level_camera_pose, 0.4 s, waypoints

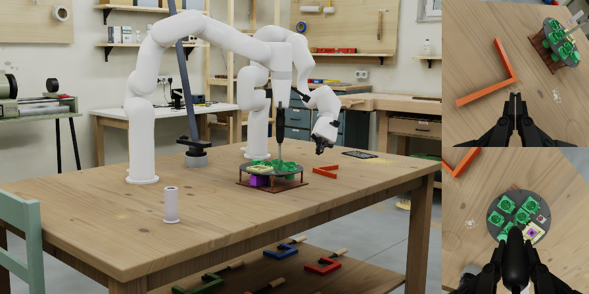R 221 257 1936, 0 100 -2, -16 -2 -99, 31. L 419 411 2187, -32 65 -69, -88 -48 -5, 2. Camera 498, 0 18 98, 100 0 0
R555564734500600498484498401031 L605603797468565431412452495002

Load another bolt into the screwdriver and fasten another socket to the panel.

R555566734500600499484499401000 L594601782455554429411467532000
